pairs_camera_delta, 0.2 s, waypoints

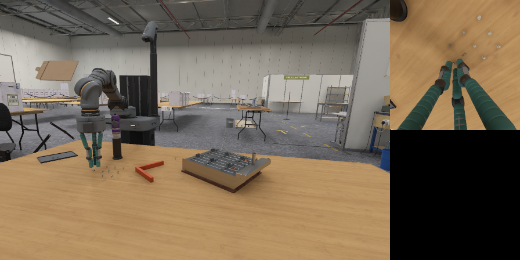R -412 138 764, -2 98 19, 98 6 -19, 14. Base. Camera 1086, 2 -98 -19

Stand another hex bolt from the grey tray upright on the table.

position x=+0 y=+5 z=+1
